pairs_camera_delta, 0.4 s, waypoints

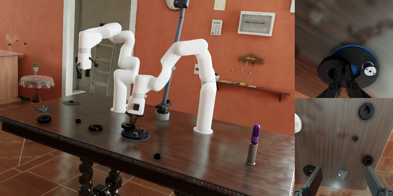R -411 -143 1993, -8 97 22, -34 18 -92, 89. L -87 138 1867, -20 96 22, 98 18 10, 8. Camera 649, 9 -97 -23

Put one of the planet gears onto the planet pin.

R: position x=+0 y=+0 z=+0 | L: position x=-4 y=+0 z=-1 rotation rx=+0.3 ry=+0.3 rz=-1.0 grip=-8
